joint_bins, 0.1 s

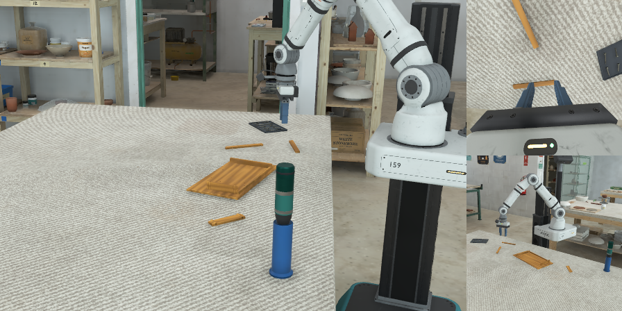R joints 117 37 106 1 38 -52, -179 -465 854, 1 0 -100, -91 -40 -1, 40. Torso joints 480. Base. Camera 1741 105 1335, -89 -35 -30, -37 93 1

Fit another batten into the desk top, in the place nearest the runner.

128 127 132 128 125 103 93 128 128 128 128
